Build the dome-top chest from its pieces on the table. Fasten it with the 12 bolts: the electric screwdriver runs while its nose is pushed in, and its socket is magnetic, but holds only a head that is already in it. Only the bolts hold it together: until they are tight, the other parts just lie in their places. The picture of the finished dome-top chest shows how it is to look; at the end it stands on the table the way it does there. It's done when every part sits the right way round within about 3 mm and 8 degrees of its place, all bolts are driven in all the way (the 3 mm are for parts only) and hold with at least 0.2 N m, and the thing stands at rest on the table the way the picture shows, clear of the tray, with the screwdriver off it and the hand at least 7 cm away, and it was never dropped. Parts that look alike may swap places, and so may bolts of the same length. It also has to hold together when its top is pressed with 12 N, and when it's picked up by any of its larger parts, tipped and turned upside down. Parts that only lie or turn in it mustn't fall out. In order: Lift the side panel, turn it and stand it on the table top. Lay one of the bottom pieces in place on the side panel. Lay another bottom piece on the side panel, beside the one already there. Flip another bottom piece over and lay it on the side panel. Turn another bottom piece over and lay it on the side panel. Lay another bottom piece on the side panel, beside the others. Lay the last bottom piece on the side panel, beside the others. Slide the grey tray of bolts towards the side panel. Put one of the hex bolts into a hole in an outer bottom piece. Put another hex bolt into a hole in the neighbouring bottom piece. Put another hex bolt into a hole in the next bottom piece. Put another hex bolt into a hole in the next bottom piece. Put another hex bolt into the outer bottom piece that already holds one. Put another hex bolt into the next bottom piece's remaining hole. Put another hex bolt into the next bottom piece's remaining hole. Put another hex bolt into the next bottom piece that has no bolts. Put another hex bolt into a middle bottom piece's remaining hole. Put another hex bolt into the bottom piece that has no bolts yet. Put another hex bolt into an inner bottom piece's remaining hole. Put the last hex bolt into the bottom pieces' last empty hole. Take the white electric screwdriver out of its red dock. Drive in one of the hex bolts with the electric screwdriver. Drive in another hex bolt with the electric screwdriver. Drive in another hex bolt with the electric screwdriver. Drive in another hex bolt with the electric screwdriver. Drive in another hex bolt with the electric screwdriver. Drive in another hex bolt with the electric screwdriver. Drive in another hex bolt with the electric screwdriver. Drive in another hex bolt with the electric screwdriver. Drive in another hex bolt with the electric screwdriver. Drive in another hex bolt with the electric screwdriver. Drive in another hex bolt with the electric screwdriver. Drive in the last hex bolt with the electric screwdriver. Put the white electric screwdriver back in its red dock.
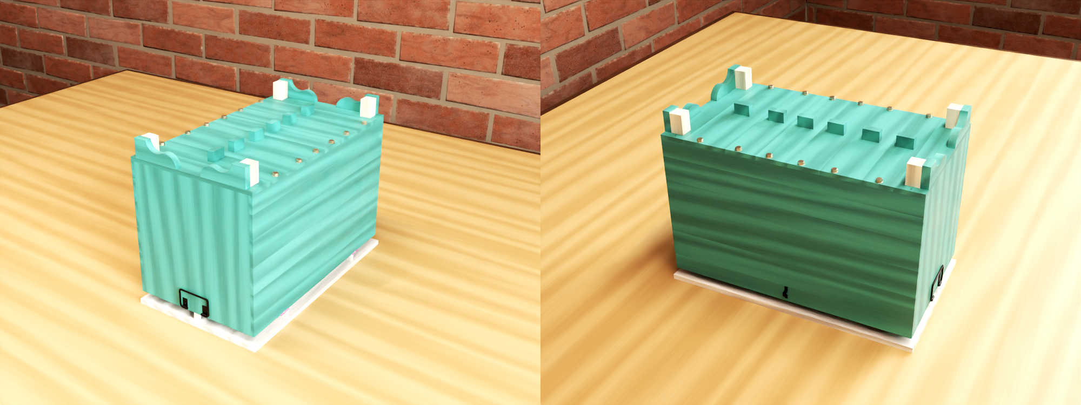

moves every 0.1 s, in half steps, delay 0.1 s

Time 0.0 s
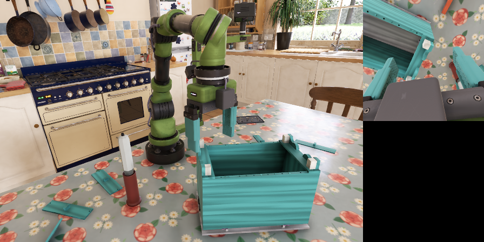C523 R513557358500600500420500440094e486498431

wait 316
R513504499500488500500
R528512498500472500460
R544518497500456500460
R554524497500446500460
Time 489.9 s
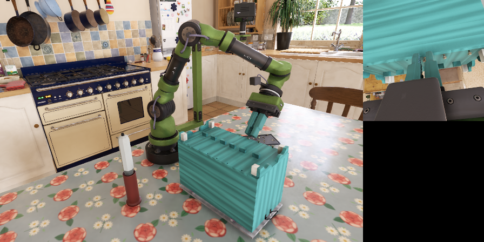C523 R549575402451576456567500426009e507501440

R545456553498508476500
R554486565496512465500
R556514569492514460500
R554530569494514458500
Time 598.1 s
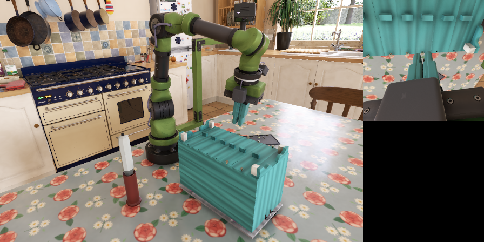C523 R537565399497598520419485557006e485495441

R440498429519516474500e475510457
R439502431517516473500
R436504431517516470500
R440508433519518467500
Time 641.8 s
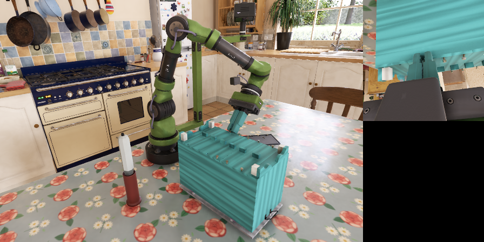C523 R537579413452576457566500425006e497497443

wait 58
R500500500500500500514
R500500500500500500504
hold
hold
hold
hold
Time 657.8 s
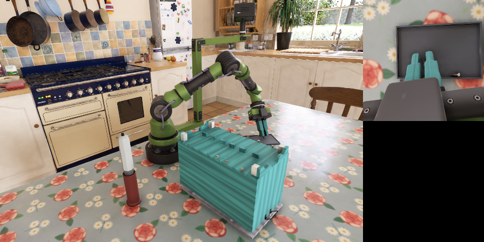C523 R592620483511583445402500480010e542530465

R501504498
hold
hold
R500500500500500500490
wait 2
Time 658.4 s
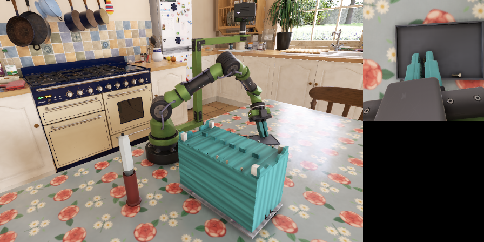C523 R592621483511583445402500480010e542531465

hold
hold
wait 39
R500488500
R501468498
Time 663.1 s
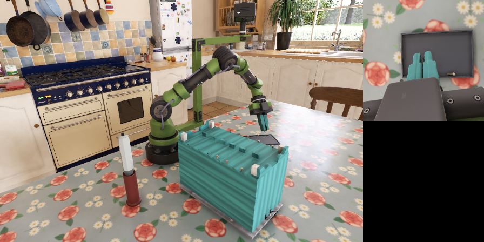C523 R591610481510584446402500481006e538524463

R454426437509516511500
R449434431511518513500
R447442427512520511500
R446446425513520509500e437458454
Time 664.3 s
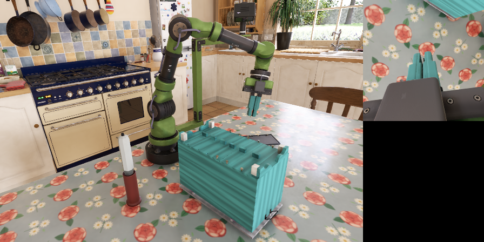C523 R557573434479596481404483521006e492495445

R437474427522524494500
R438476425523524489500
R437478424524524488500
R436482426523522485500
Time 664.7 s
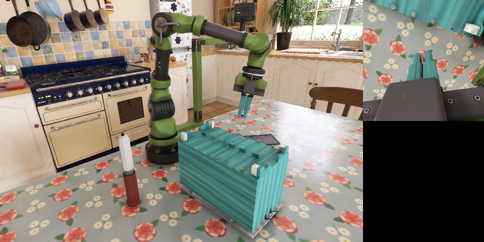C523 R545568420483599499407484534006e485493449

R437486427523522482500
R436488428521522481500
R436492428523522479500
R436496428522524477500
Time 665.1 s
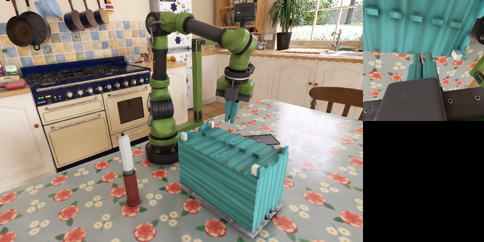C523 R532565404497598518412489546006e481493448

R436498428523524475500
R436502428523524472500
R435508430521524471500e470516436
R436512431521524468500
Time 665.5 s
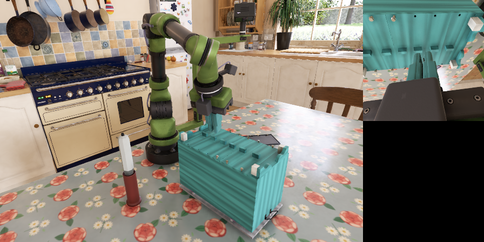C523 R518564388520592534420495560006e479495439

R448522442522524467500
R466538458525522466500
R487544481522516474500
R505542504515506483500
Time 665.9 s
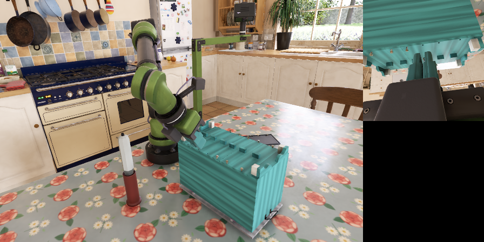C523 R507569375547577543431501572006e471500424

R513530512508500493500
hold
R503502502
hold
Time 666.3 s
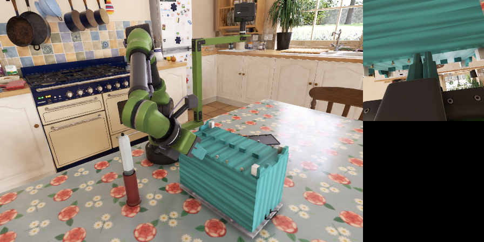C523 R508576376554570547433501574006e469503419

hold
hold
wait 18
R509502509
R520504520
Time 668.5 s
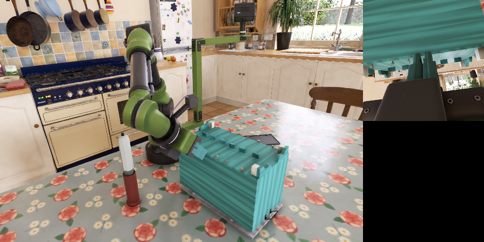C523 R509576376554570547433501574006e469503419

R519504519
R510506510
R503506502
R502506501
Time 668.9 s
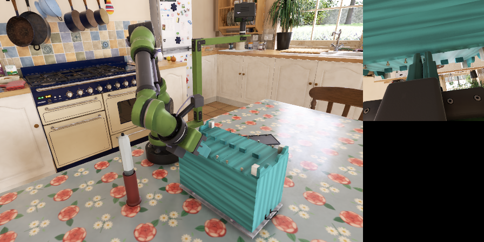C523 R512577379554570547433501574006e471502421

hold
R499502502
R500502500
hold
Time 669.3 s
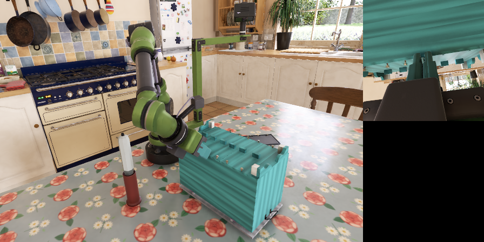C523 R512577380554570547433501574006e471502421

R503500500
R502500504
hold
R497500500
R496502499
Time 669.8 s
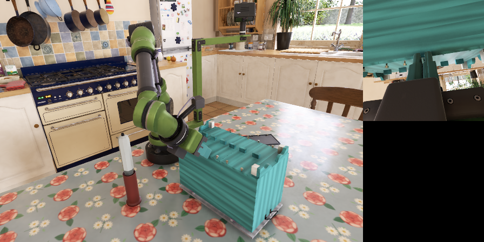C523 R512578380554570547433501574006e471502421

R497502498
R500502497
R502502497
R503502500
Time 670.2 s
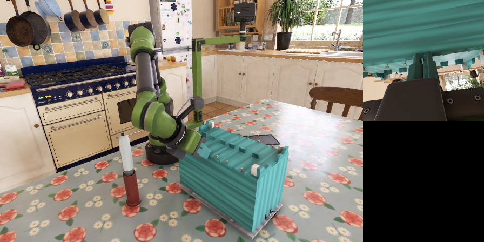C523 R512578380554570547433501574006e471502421

hold
R500500503
R499500504
R499500502
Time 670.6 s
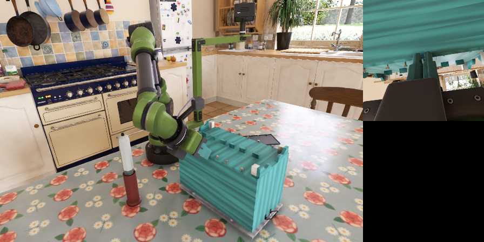C523 R512578380554570547433501574006e471502421

R497502500
hold
R500504500
hold
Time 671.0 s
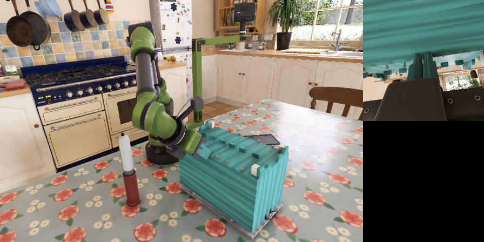C523 R512578380554570547433501574006e471502421

hold
hold
hold
hold
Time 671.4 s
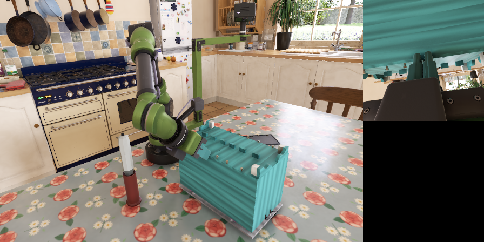C523 R512579380554570547433501574006e471502421

hold
hold
hold
hold
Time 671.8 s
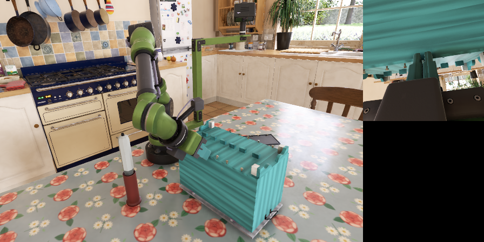C523 R512579380554570547433501574006e471502421

hold
hold
hold
hold
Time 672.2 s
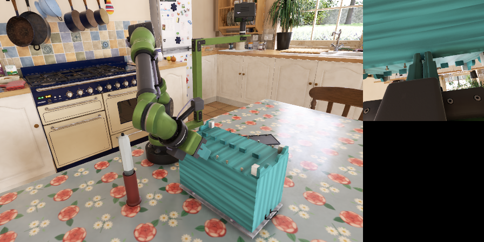C523 R512579380554570547433501574006e471502421

hold
hold
hold
hold
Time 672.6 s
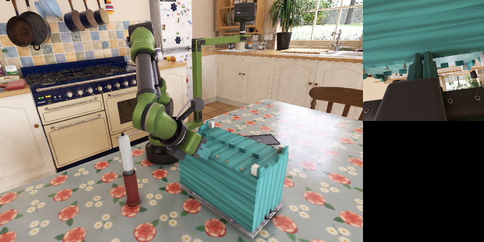C523 R512579380554570547433501574006e471502421

hold
hold
hold
hold
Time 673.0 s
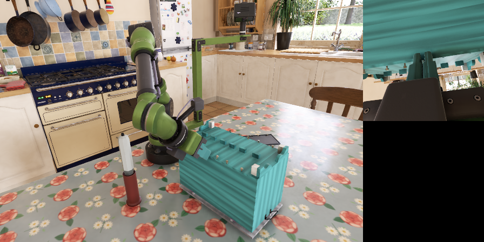C523 R512579380554570547433501574006e471502421

hold
hold
hold
hold
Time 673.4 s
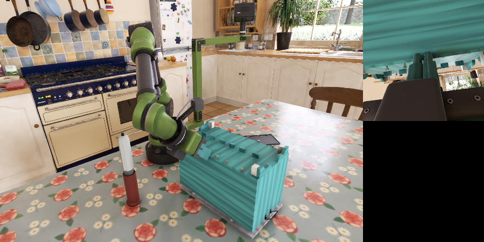C523 R512579380554570547433501574006e471502421

hold
hold
hold
hold
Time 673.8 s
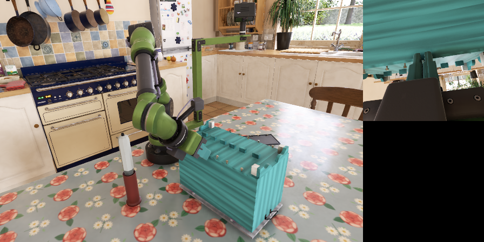C523 R512579380554570547433501574006e471502421

hold
hold
hold
hold
hold
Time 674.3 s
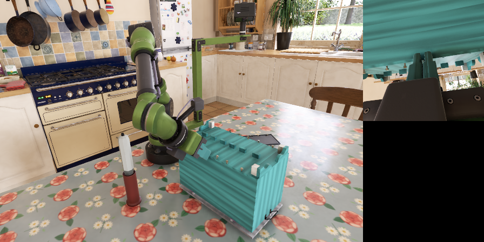C523 R512579380554570547433501574006e471502421

hold
hold
hold
hold
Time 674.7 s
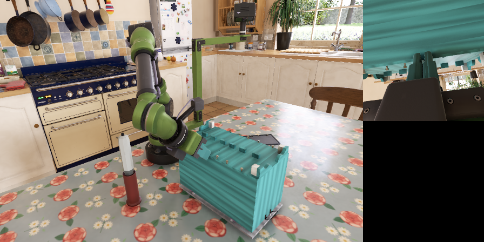C523 R512579380554570547433501574006e471502421

hold
hold
hold
hold
hold
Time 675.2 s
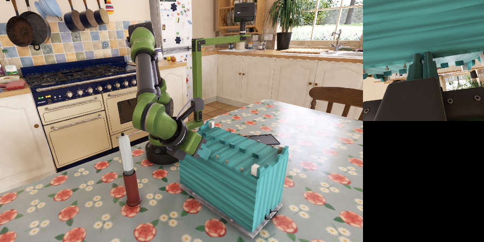C523 R512579380554570547433501574006e471502421

hold
hold
hold
hold
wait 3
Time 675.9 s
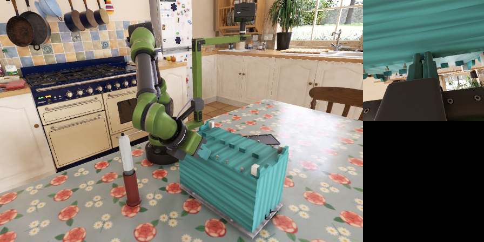C523 R512579380554570547433501574006e471502421

hold
hold
hold
hold
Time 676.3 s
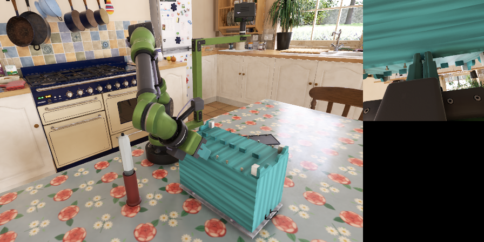C523 R512579380554570547433501574006e471502421

hold
hold
hold
hold
